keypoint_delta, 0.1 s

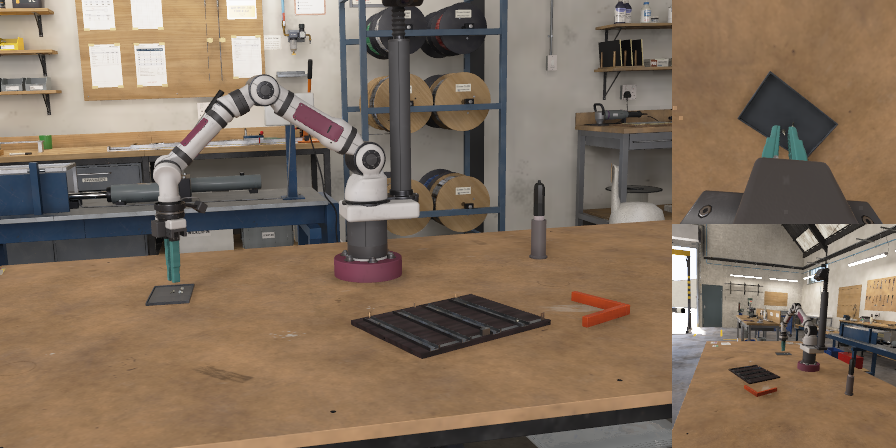R -387 399 1591, -2 100 2, -62 -3 78, 11. Camera 447, -1 18 98, 100 3 0

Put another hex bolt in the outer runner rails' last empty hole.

R490506513502499493506501496
